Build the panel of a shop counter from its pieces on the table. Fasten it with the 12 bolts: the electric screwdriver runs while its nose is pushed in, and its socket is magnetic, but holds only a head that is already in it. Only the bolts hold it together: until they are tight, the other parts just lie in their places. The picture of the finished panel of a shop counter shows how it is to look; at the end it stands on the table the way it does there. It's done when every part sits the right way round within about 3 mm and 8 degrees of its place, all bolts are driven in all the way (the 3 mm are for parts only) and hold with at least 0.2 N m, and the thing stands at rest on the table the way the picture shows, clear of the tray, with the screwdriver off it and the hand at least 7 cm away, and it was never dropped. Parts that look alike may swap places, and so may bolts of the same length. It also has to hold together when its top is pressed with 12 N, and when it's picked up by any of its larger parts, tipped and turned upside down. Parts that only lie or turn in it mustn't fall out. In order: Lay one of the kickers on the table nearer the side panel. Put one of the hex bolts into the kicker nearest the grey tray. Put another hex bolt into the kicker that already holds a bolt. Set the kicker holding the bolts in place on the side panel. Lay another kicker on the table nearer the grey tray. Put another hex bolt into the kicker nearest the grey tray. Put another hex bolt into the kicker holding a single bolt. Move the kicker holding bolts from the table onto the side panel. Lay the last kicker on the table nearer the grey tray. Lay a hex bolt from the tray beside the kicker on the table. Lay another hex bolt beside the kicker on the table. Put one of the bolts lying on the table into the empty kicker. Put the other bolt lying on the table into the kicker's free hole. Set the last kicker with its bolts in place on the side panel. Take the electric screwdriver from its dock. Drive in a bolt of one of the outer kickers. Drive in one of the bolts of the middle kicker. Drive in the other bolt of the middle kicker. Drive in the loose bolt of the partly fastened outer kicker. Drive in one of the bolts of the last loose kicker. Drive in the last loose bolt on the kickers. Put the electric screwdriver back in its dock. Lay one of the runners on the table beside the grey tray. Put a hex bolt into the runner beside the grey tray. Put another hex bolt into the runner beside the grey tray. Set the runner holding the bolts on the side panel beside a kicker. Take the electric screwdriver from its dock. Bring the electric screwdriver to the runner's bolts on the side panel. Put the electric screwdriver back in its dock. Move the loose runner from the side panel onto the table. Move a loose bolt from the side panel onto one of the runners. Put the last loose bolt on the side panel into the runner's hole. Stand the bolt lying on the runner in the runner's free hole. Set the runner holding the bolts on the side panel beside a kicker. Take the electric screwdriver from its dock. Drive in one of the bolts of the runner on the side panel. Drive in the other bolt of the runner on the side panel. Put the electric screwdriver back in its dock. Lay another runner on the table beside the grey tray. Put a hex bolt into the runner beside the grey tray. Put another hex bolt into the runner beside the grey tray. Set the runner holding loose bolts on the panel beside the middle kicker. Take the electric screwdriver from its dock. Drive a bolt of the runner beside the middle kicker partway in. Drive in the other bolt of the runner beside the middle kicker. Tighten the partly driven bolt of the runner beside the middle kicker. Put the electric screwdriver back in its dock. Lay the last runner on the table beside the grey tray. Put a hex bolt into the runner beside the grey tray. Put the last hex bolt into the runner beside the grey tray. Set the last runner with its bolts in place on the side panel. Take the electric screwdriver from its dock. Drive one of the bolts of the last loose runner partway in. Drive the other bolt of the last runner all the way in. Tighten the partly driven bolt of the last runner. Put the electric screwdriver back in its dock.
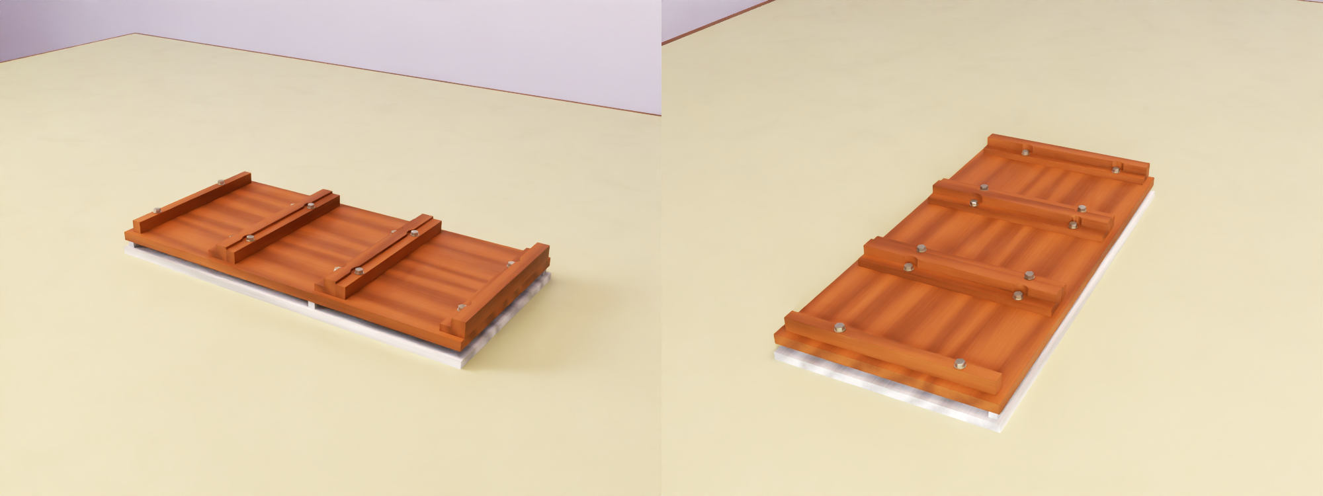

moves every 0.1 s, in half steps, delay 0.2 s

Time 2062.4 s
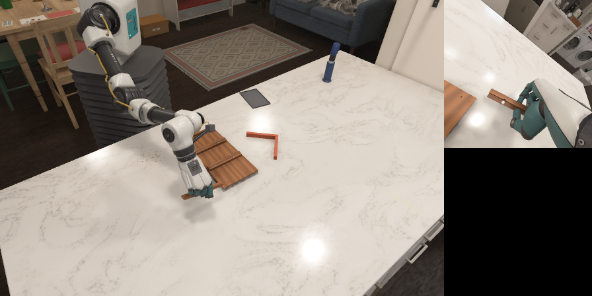C542 R481690409497599511554511417004t518533606i518559608m507545563r490543556l478541551e415650482

R488516488
R485524483
R486524480
R489520481
R492510488
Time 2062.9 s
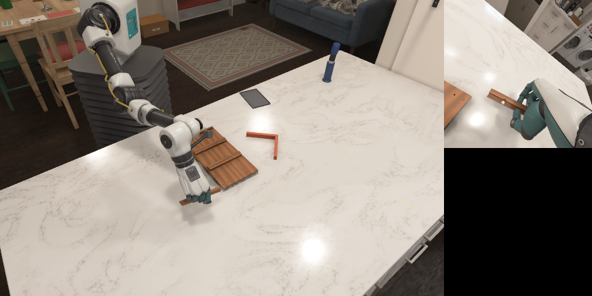C542 R479695405497599512554512417004t518533606i518559608m507545563r490543556l478541551e415649481

hold
hold
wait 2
R497496504
hold
R497496504
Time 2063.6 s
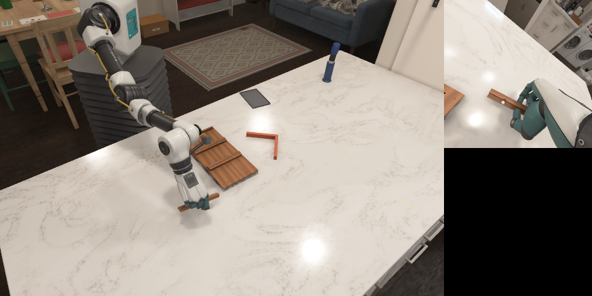C542 R479697403497599511554511417004t518533606i518559608m507545563r490543556l478541551e416647481

hold
hold
hold
hold
hold
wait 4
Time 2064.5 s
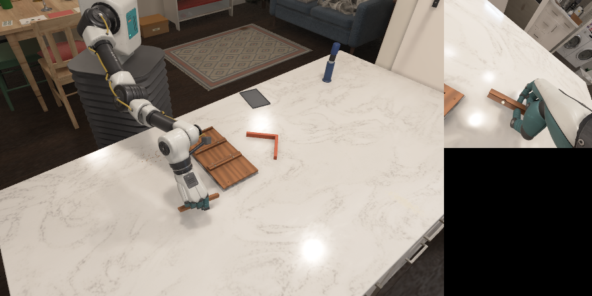C542 R479697403497599511554511417004t518533606i518559608m507545563r490543556l478541551e416647481

hold
hold
hold
hold
hold
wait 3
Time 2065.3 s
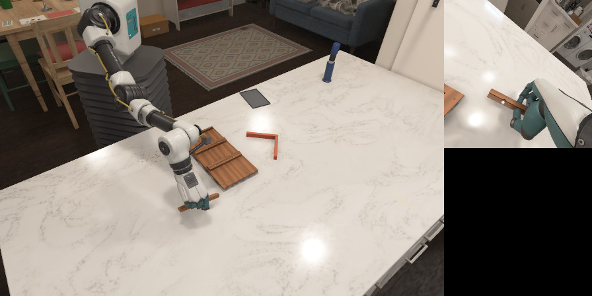C542 R479697403497599511554511417004t518533606i518559608m507545563r490543556l478541551e416647481

hold
hold
hold
hold
hold
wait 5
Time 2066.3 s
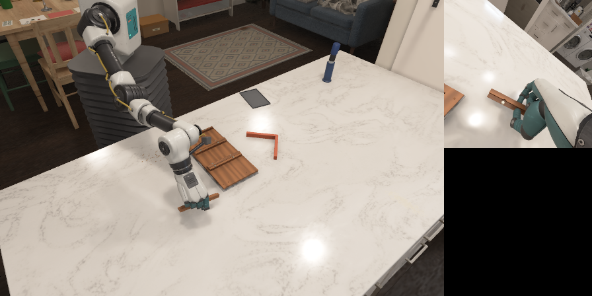C542 R479697403497599511554511417004t518533606i518559608m507545563r490543556l478541551e416647481

hold
hold
hold
hold
hold
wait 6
